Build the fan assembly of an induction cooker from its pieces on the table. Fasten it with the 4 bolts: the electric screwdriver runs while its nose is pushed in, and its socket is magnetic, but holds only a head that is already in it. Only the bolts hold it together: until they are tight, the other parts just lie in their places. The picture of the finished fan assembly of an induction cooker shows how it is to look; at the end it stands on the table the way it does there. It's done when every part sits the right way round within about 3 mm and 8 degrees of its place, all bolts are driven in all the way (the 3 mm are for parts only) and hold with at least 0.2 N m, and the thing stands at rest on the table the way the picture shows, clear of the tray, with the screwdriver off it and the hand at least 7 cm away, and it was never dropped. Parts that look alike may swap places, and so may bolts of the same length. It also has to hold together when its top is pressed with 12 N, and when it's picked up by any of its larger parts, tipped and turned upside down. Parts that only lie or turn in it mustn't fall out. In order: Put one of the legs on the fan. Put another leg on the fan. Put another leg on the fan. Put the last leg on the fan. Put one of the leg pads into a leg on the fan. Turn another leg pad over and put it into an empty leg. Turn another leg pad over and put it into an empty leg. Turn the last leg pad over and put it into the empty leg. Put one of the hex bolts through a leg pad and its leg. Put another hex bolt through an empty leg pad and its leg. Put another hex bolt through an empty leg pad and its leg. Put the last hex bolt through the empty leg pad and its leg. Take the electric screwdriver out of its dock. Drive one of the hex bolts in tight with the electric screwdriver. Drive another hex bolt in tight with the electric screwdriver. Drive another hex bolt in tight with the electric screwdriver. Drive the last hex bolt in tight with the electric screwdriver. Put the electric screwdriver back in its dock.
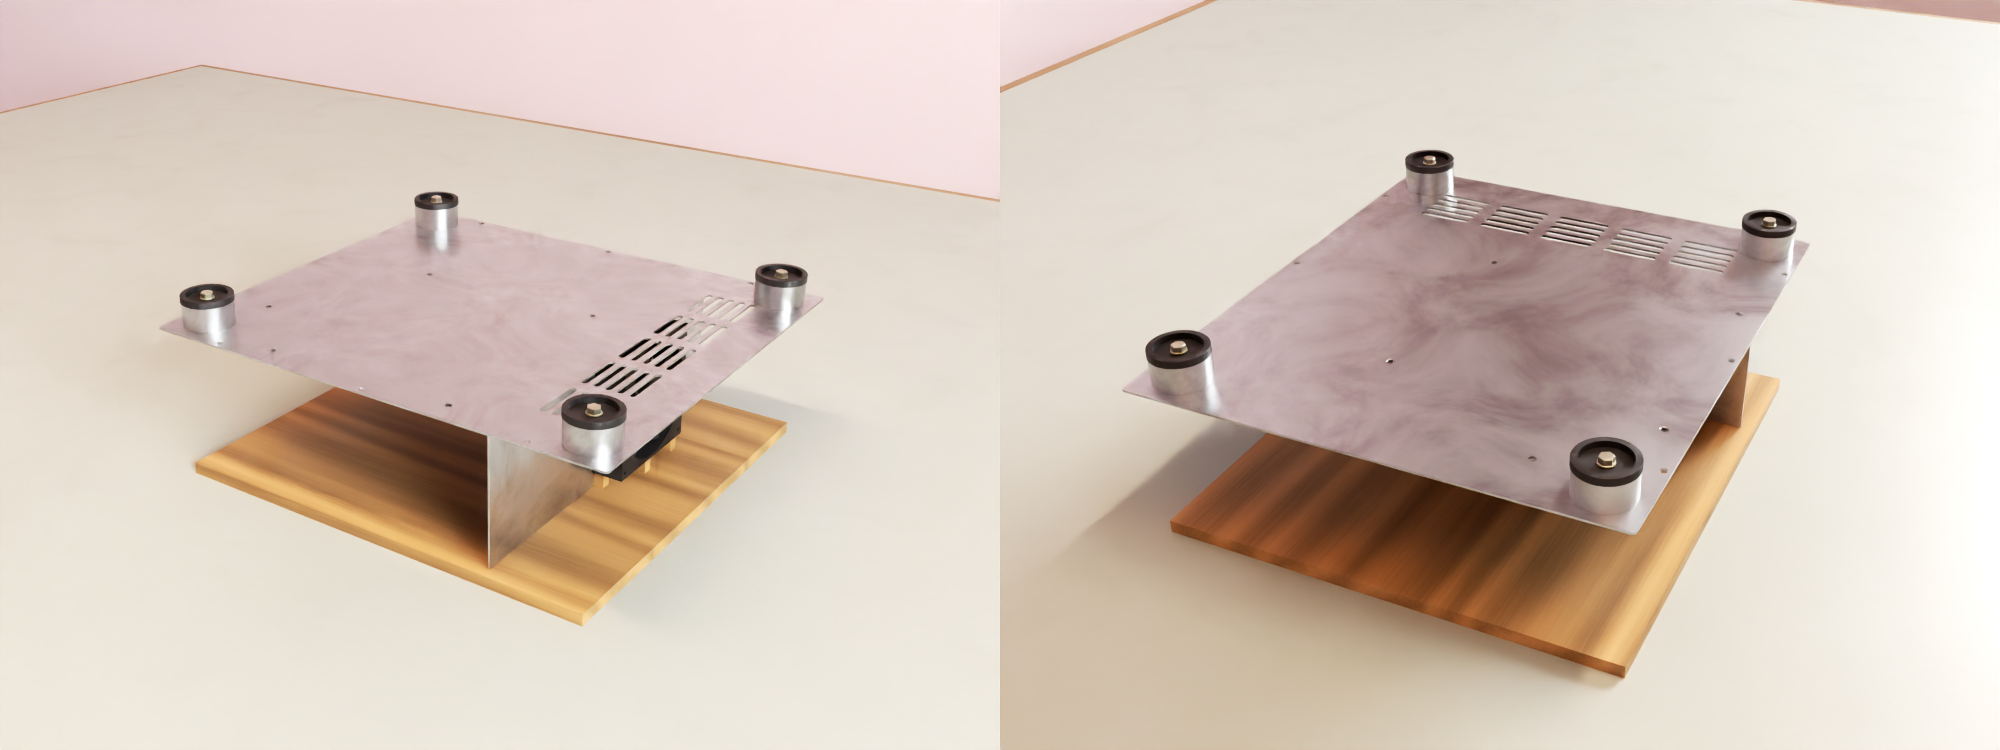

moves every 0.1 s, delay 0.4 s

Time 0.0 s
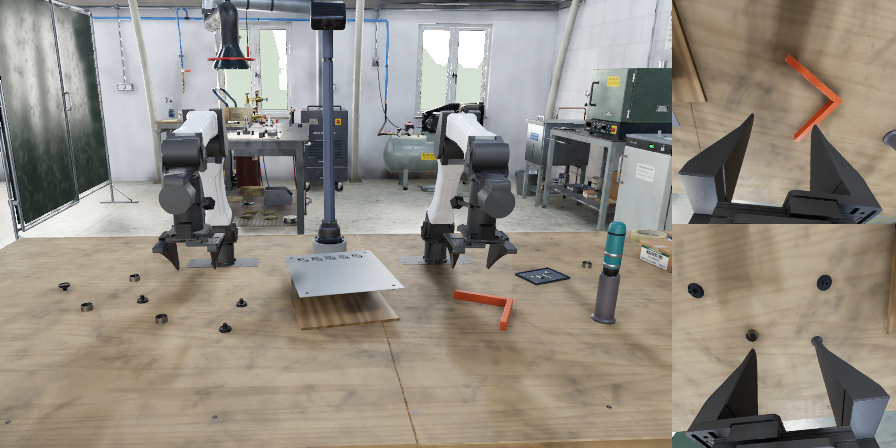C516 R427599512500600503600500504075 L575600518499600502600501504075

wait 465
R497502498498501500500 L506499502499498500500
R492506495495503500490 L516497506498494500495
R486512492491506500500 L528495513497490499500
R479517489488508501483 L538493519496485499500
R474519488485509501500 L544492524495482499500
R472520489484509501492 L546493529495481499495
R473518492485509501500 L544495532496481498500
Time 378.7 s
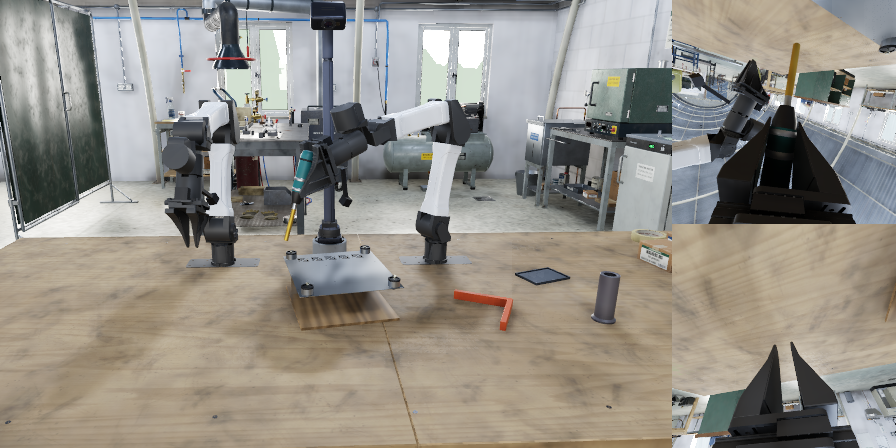C516 R419595533499595468600499492018 L478560536423535447558503419033

L510481442501489499500
L513485449500490500500
L513487456499491500500
L510492467498493501500
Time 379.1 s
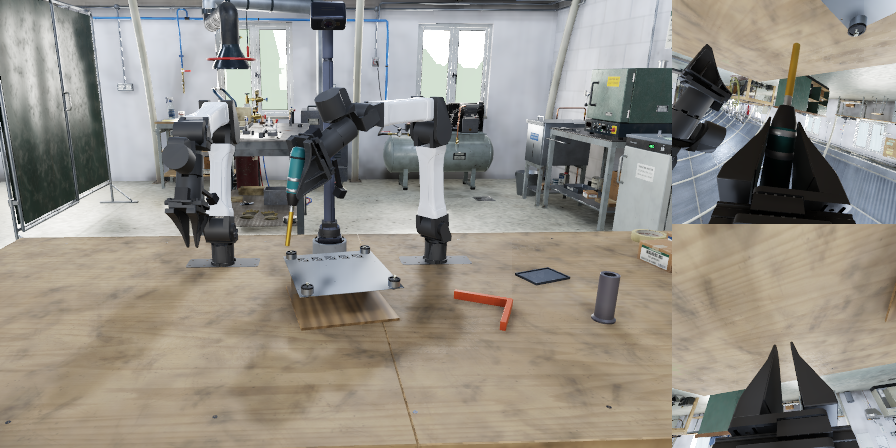C516 R419595533499595468600499492018 L479558514436548440569503428033

L504495477496496503500
L501491486
L498483492493499507500
L497479494
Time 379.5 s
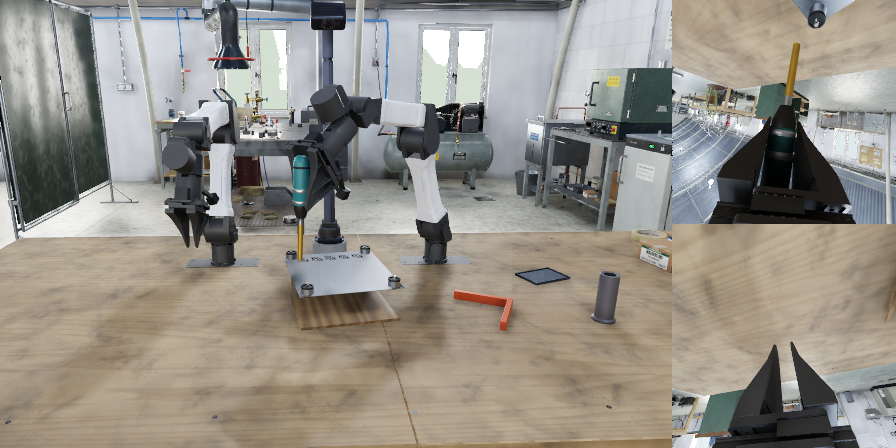C516 R419595533499595468600499492018 L485562498448558437578502437033

hold
hold
L497468494491500507500
hold
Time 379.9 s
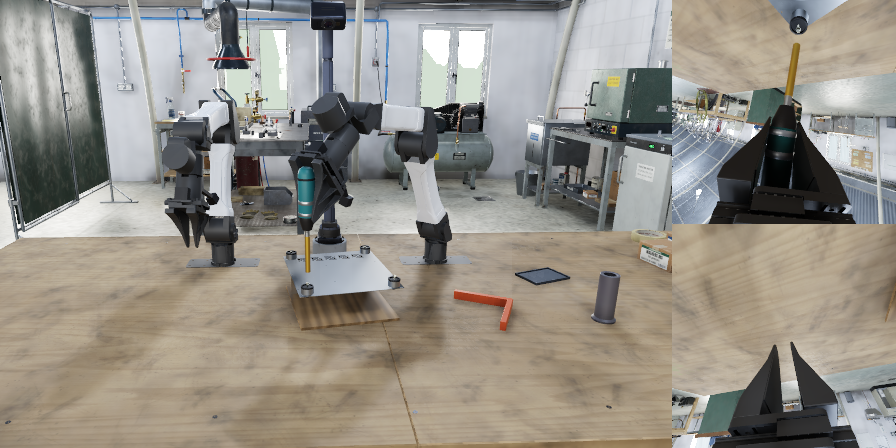C516 R419595533499595468600499492018 L486565495450559437579502439033

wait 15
L496472493
L494477492493499507500
L495478493
L495477492
L495478492
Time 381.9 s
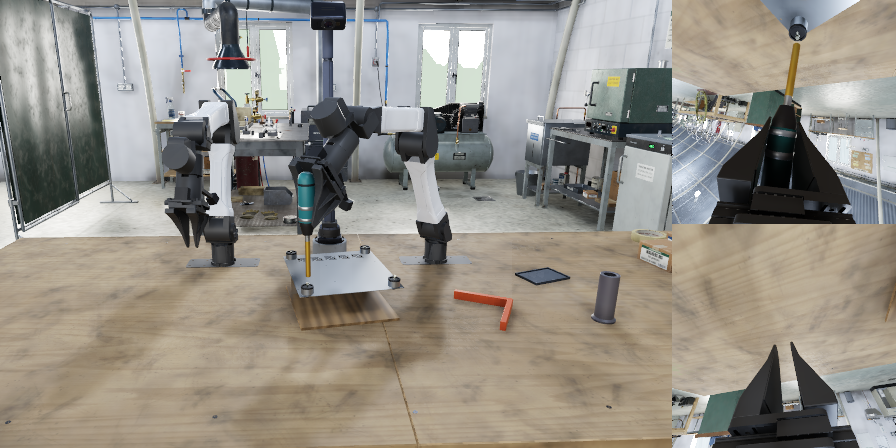C516 R419595533499595468600499492018 L486568495450560437579502439033

L496478492
L495478493493500506500
L495477493
L495477493
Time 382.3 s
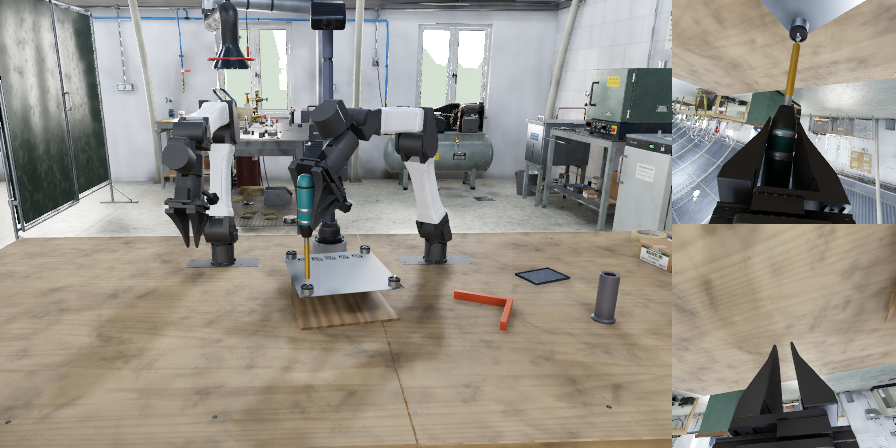C516 R419595533499595468600499492018 L486569495450560438579503439033

L495478493
hold
L496478492
hold
